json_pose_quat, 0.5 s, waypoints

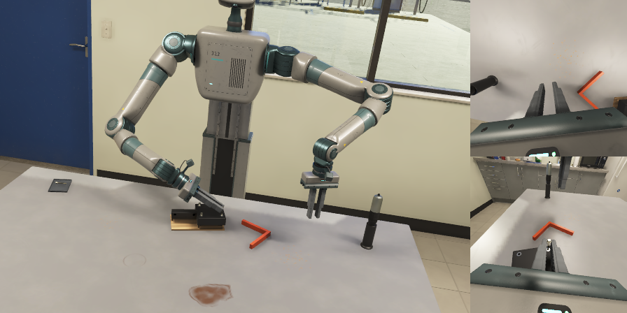R 499 71 93, -3 87 -49, 100 0 -6, 11. L 538 425 148, 0 0 -100, 38 -92 0, 21. Camera 2166 275 1020, -92 -9 -39, -14 99 10
{"right": {"position": [0.499, 0.071, 0.093], "rotation": [0.375, -0.621, -0.598, -0.340], "gripper": 0.011}, "left": {"position": [0.538, 0.425, 0.148], "rotation": [0.001, 0.981, 0.196, 0.000], "gripper": 0.021}}

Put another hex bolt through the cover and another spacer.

{"right": {"position": [0.499, 0.071, 0.090], "gripper": 0.000}}
